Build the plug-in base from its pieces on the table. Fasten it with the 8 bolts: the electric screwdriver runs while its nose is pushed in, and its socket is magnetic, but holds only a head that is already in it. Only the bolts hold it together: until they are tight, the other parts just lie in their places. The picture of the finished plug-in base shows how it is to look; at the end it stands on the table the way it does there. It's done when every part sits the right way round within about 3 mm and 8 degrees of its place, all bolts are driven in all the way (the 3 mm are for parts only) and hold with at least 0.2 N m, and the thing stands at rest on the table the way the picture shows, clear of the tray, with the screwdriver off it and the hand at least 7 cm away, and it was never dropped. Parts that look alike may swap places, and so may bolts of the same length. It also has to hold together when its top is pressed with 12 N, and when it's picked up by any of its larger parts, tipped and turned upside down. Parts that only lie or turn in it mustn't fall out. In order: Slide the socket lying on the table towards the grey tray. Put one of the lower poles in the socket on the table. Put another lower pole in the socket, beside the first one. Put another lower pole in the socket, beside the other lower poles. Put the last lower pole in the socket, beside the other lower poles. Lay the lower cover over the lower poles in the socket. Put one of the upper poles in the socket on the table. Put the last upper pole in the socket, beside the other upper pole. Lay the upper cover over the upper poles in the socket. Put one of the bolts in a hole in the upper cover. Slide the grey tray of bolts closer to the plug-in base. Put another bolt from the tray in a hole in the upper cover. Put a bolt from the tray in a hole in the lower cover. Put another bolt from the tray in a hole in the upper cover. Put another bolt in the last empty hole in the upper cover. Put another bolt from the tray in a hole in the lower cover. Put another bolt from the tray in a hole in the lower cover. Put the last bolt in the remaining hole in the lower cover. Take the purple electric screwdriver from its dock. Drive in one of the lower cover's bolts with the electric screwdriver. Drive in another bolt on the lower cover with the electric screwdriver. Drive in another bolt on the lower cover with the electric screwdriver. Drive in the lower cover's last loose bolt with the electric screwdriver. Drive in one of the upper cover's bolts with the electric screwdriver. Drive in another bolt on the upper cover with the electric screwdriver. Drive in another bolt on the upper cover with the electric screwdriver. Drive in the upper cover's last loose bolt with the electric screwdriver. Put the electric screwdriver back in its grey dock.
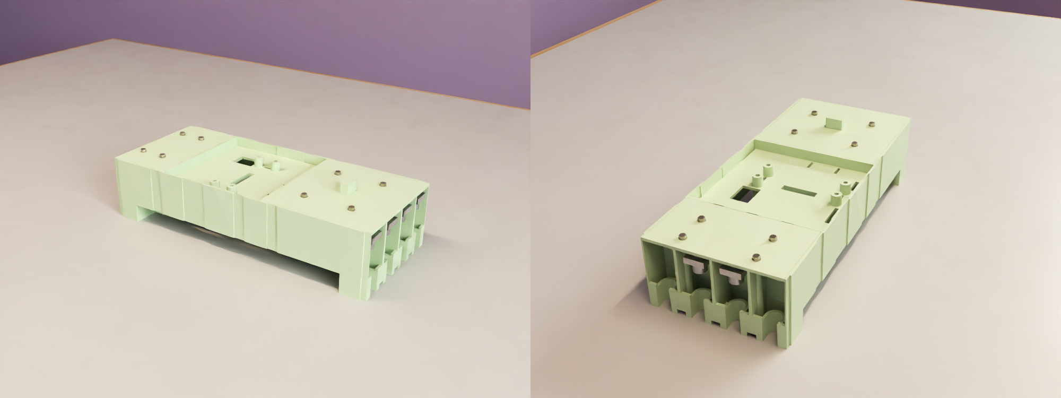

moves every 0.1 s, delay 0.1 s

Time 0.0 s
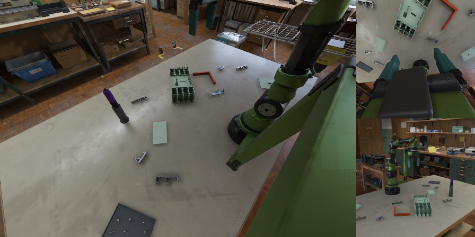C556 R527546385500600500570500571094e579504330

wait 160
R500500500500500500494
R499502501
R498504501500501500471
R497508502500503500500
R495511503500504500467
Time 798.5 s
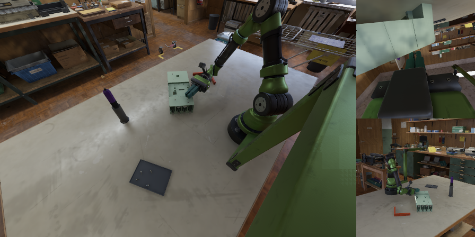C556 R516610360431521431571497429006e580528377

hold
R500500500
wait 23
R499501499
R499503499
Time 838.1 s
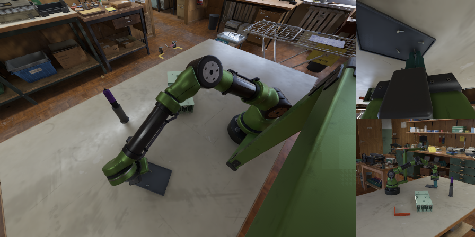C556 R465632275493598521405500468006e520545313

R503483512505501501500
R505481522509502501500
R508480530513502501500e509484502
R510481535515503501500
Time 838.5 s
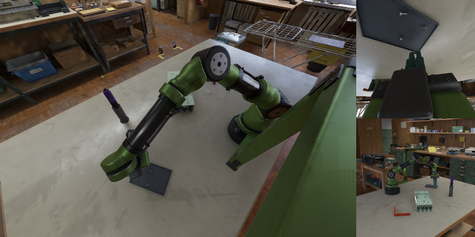C556 R467624282492595531405502470006e523540313

R511483537516503502500
R512484537517503502500
R513485536517503502500
R514487536517503502500
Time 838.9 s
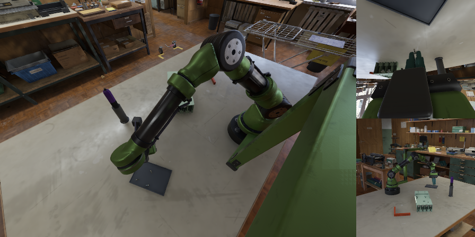C556 R472617298491584553403505475006e528533313

R515487537517503503500
R515487536517503503500
R515488535517503503500
R514489534517503503500
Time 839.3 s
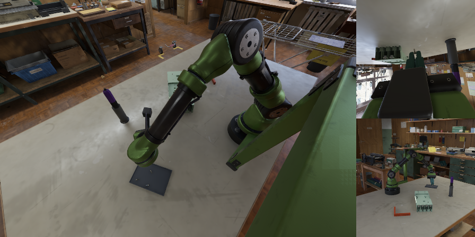C556 R478611314490568573402506481006e533527312

R514489532517503503500e504496498
R516489532517502503500
R517490533517502503500
R517491531516502504500
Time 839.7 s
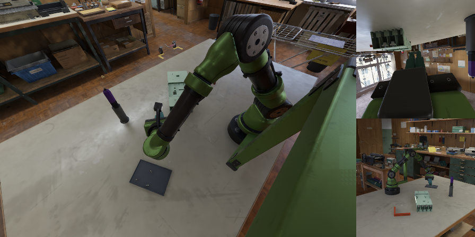C556 R485606329490547588401506486006e535525311

R518493530516502504500
R519494529517502504500e496504501
R519495528517501504500
R518497527516501503500e491509501
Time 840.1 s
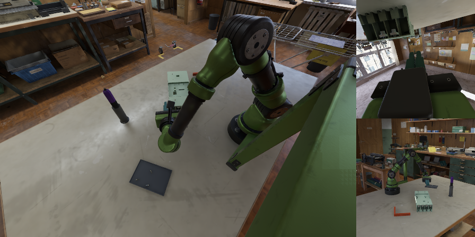C556 R493603342490523597401503490006e535525310

R518500525516501503500
R516505520513501503500
R511510513509500502500
R506514507505500501500
